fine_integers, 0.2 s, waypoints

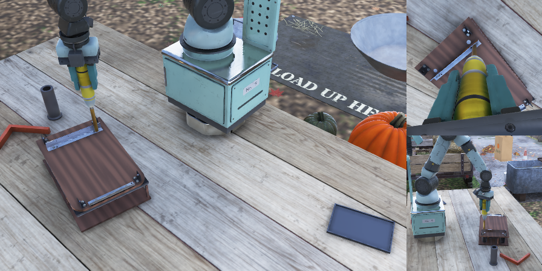R 345 -153 237, 0 0 -100, -72 70 0, 33. Camera 835 708 871, -56 -51 -66, -67 75 -1
34471,-15310,23715,12170,-28920,9,3325

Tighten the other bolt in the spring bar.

34469,-15310,23515,12092,-28964,7,137
